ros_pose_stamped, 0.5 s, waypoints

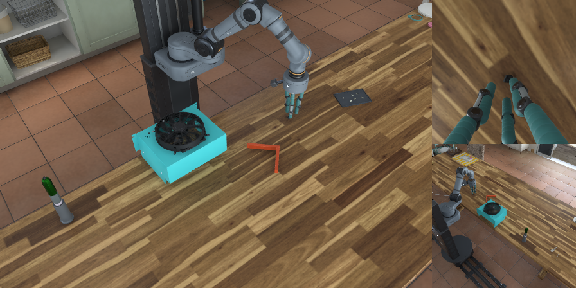R 576 208 49, 0 0 -100, -99 -10 0, 30. Base. Camera 1433 -791 1205, -57 39 -72, 60 80 -4
pose: {position: {x: 0.5758, y: 0.2076, z: 0.0493}, orientation: {x: -0.743, y: 0.669, z: -0.002, w: 0.001}}
gripper: {position: 0.0299}
base: {forward: 0.0000, left: 0.0000, turn_left: 0.000}

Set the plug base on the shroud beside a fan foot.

pose: {position: {x: 0.5682, y: 0.1976, z: 0.0152}, orientation: {x: -0.716, y: 0.698, z: -0.002, w: 0.000}}
